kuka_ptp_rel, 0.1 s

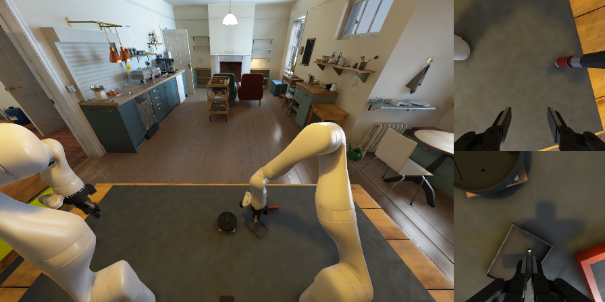R joints 14 38 -19 116 25 33 21, 404 -164 42, -2 -5 -100, 95 -32 0, 6. L joints -30 8 19 107 -3 66 70, 298 573 263, -1 -1 -100, 35 94 -1, 56. Camera -72 0 843, 82 0 -58, 0 -100 0

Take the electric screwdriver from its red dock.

R: GRIP(7.9)
L: PTP_REL {A1 -2.57, A2 1.95, A3 0.99, A4 -3.24, A5 -0.97, A6 1.78, A7 4.34}
